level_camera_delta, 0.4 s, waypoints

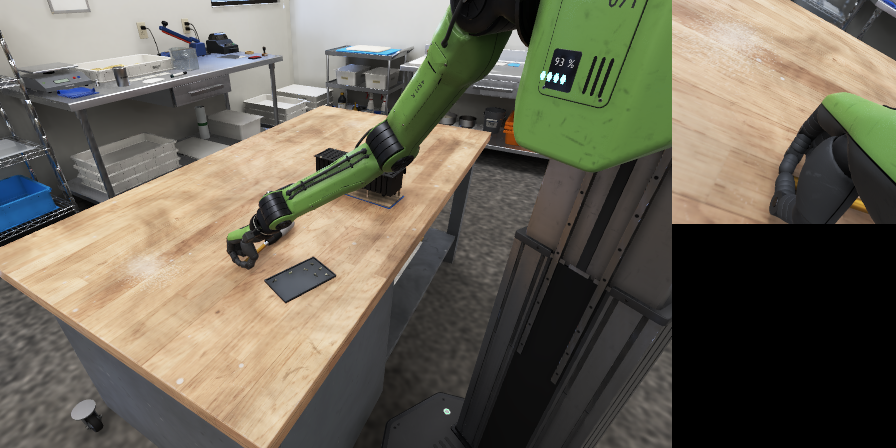R -244 605 744, -11 99 -8, -79 -3 61, 0, tips 17 38 106, 19 51 108, 6 45 64, -10 42 57. Base. Camera 606, 0 54 84, 100 0 0

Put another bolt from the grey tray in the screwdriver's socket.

R505499500502499498500t500502499i501495497m500500500r500500500 B500500500
